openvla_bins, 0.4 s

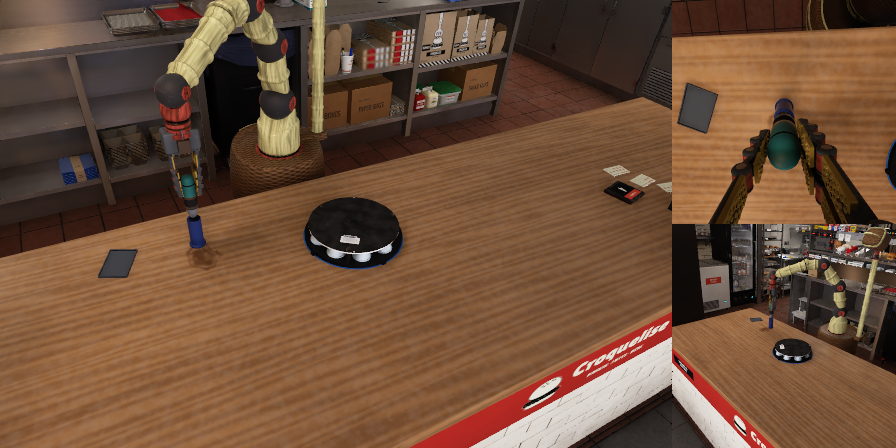R -405 -100 1406, -3 80 59, 88 -25 39, 35. Base. Camera 988, 3 -79 -61

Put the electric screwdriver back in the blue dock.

127 136 135 128 128 128 0 128 128 128
